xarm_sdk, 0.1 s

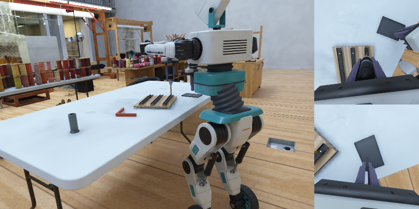R 479 -146 63, 0 0 -100, -4 -100 0, 9. L 510 45 162, 0 0 -100, -57 -82 0, 37. Base. Camera -877 878 409, 86 -44 -26, -47 -88 -5
right.set_servo_cartesian([478.9, -146.0, 63.0, 179.9, 0.0, -2.5])
right.set_gripper_position(63)
left.set_servo_cartesian([510.1, 45.0, 162.1, 180.0, 0.3, -34.8])
left.set_gripper_position(246)
base.move(0.0, 0.0, 0.0)

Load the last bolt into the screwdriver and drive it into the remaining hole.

right.set_servo_cartesian([478.5, -146.0, 63.1, 179.9, -0.1, -2.5])
right.set_gripper_position(65)
left.set_servo_cartesian([510.1, 44.0, 174.1, 180.1, 0.2, -34.9])
left.set_gripper_position(68)
base.move(-0.3, 0.0, 0.0)
